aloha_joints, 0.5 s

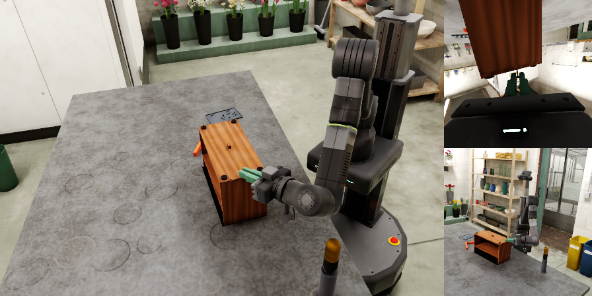R joints -18 51 87 -71 97 -39, 589 -65 199, -1 -99 -13, 100 -1 2, 6. Torso joints 355. Base. Camera 1167 478 867, -55 -60 -59, -69 72 -8
[-0.321, 0.883, 1.516, -1.233, 1.699, -0.686, 0.05, 0.355, 0.000, 0.000, 0.000]

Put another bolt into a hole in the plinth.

[-0.322, 0.885, 1.518, -1.228, 1.695, -0.684, 0.00, 0.355, 0.000, 0.000, 0.000]
